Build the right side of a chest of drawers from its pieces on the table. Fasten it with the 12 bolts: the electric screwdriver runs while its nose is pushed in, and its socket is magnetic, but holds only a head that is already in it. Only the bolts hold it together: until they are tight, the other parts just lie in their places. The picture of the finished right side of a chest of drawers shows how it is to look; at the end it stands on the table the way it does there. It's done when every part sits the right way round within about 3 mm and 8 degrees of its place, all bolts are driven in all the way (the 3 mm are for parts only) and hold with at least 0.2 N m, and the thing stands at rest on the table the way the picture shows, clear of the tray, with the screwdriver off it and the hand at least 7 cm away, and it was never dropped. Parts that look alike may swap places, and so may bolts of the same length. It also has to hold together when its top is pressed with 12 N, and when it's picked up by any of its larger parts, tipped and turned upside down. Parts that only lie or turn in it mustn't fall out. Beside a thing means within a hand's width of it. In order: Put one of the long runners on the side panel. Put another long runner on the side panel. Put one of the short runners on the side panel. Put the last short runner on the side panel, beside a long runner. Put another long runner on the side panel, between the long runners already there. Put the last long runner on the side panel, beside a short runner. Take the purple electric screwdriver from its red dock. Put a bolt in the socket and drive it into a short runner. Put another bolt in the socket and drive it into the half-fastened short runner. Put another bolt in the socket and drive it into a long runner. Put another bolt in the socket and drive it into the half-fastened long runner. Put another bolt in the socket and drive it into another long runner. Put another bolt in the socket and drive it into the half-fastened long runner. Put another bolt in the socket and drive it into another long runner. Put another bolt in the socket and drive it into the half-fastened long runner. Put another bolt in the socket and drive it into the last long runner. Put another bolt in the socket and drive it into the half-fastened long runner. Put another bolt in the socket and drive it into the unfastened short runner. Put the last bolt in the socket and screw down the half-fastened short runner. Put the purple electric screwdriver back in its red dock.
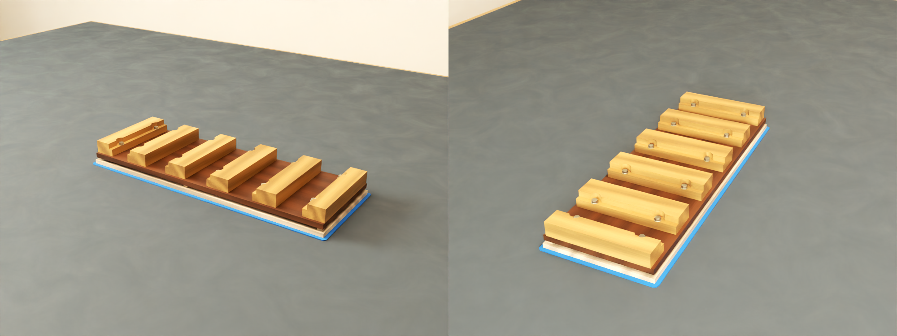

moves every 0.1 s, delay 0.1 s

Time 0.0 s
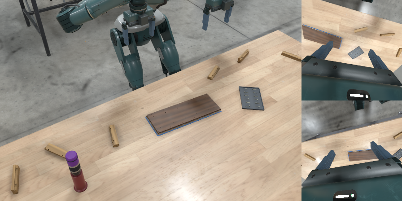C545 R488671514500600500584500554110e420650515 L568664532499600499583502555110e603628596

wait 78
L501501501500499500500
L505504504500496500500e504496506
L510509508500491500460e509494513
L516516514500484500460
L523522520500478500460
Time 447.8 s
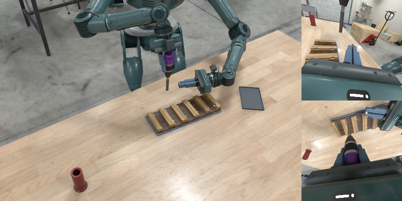C545 R520680479518592464590500544036e437652510 L530716495402508484484500599002e608697573

R529486530
R522493523500499500500
R515498515
R508501508
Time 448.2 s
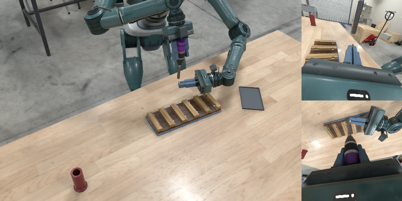C545 R531676491518592464589500546036e448648509 L530716495402508484484500599002e608697573

R503503503
hold
hold
hold
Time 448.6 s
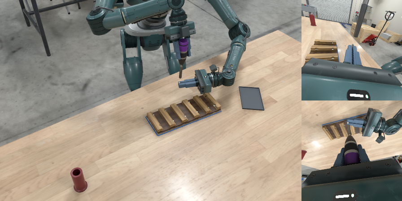C545 R532677492518592464589500546036e450648509 L530716495402508484484500599002e608697573

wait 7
R500501500
R499507500
R497514499
R498513500
R499509500
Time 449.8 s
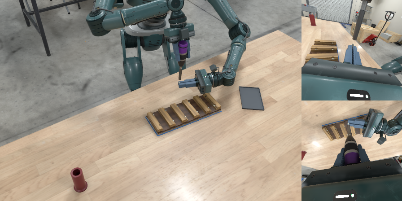C545 R532680492518592464589500546036e449650509 L530716495402508484484500599002e608697573

R500505501
R499505501
R499504500
R499504500
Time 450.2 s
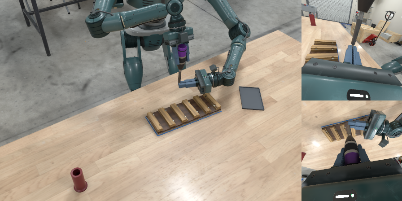C545 R532683492518592464589500546036e448651509 L530716495402509485484500599002e608697573

R499504500
R499505500
R500505500
R500505500
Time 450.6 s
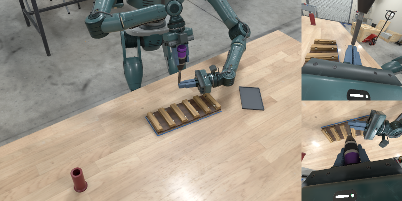C545 R531684492519591464589500546036e448652509 L530716495402509484484500599003e608697573

hold
hold
hold
hold
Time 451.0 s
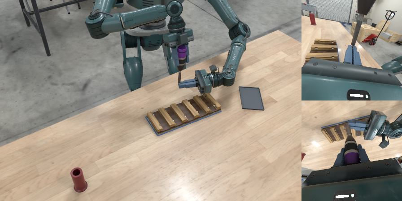C545 R532684492519591464589500546036e448652509 L530716495402509484484500599003e608697572

R499501500 L500498500
R499499500
R500499500
R500499500
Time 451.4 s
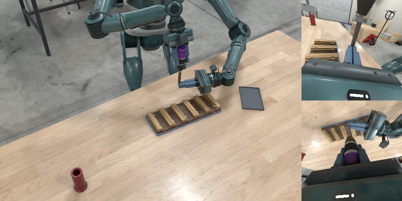C545 R531684492519591464589500546036e448652509 L530716495402509484484501599002e608697572

Re501504500
hold
hold
hold
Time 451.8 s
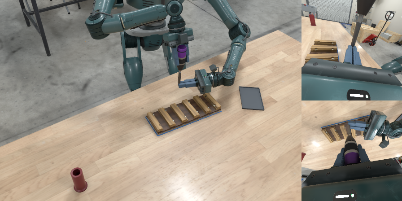C545 R531684492519592464589500546036e448653509 L530716495402509484484501599002e608697572

L500500500500499501500
hold
hold
hold
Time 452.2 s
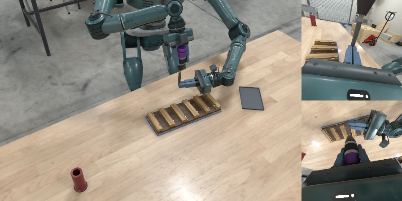C545 R532684492519592464589500546036e448653509 L530716495402508484484500599002e608697573

L501499500500500500515
L501500500500500500510
hold
L499500501
hold
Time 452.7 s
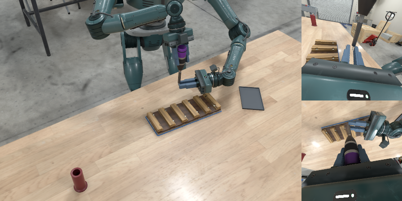C545 R532684492518592465589500546036e448653509 L530716495402508484484501599012e608697573

R500497500 L502499501
R500494500 L506499502
R498491497 L513497502
R495489492 L520493504
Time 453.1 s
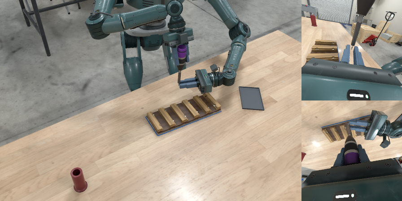C545 R531683491518592464589500546036e448652509 L531715495402508484484501599012e609697573

R490493483499500499500 L528485504e516487507
R486498474498500499500 L534478504
R481505464497501499500 L538472504
R478511457497502499500 L539469505
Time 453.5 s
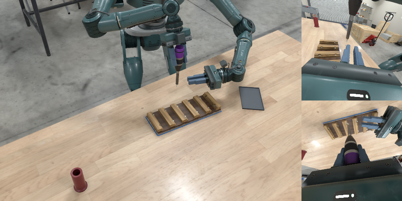C545 R528681485519591463589500546036e444651509 L542710497402508483483501599012e615693576

R477515454497502499500 L535470504
R476516454498501498500 L530474503
R477517456497501498500 L521481503
R480518459 L512488502
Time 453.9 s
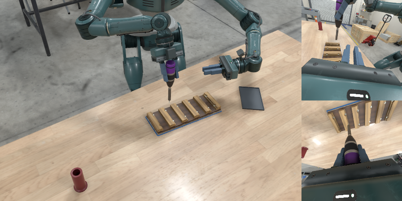C545 R519687466520589460590500544036e437654510 L556698499402508484484501599012e622686581

R486518468498501499500 L505494502
R489517477
R494515487499501500500
R497511495
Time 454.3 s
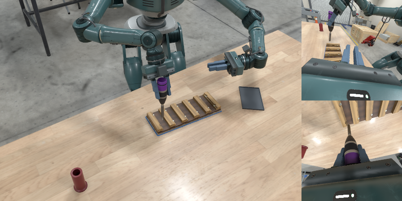C545 R512695452521588457590499543036e434658511 L560694500402508484484501599012e624684582

R500507499
hold
R500500500 L500500500
R500499501
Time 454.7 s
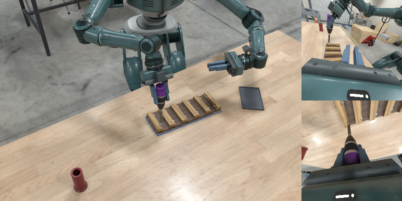C545 R511698450520588457591500542036e434660511 L560694500402508484484501599012e624684582

hold
hold
hold
L500500500
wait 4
R500500501
R500503502
R499505502
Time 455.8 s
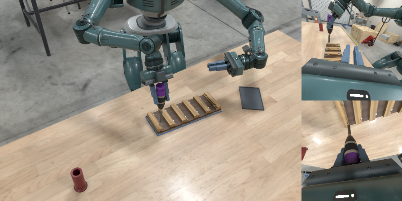C545 R511699451520588457591500542036e434660512 L560695499402508484484501599012e624684581

R499505500
R499503500
hold
hold
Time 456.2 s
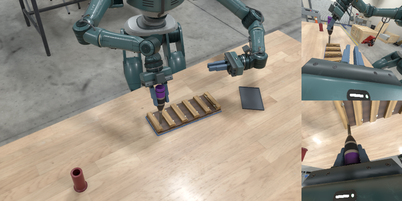C545 R511701451520588457591500542036e434661512 L560695499402508484484500599012e624684581

R499500502
hold
hold
R501499499502500501500
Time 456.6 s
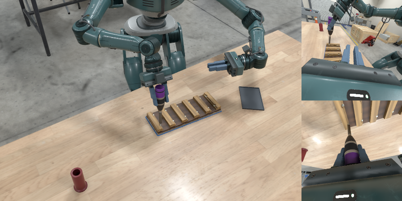C545 R510701451520588456591500542036e433661512 L560695499402508484484501599012e624684581

R502500496504500502500
R503500494505500502500
R503501494505500502500
R502500495503500502500
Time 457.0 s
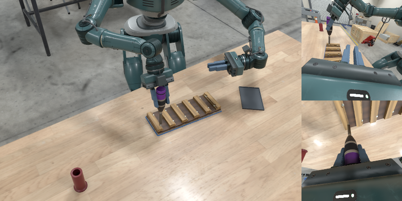C545 R511702449518590461591500542036e437660511 L560695499402508484484500599012e624684581

hold
hold
hold
hold
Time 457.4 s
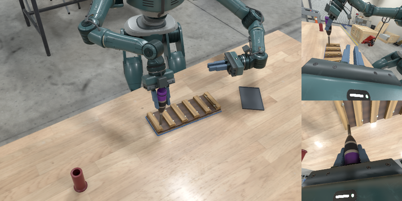C545 R512702448517591463591500542036e439660511 L560695499402508484484501599012e624684582

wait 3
R500501500
R500502500
R500503500
R500503500
